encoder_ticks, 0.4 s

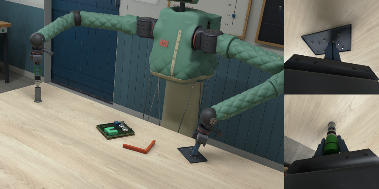R joints 87 80 -95 101 87 -81 61, 684 -627 195, 0 -1 -100, 64 77 -1, 37. L joints 79 79 -110 116 79 -53 -23, 593 457 24, 10 -19 -98, 88 47 0, 2. Torso joints 705. Base. Camera 2083 1066 898, -79 -51 -35, -57 82 9
3035,2955,962,3193,3043,1123,2743,37,2952,2941,802,3367,2946,1447,1785,2,705,0,0,2048

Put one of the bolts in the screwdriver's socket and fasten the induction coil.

3077,2958,1021,3216,3070,1025,2732,27,2957,2941,811,3411,2865,1441,1779,0,705,0,0,2048
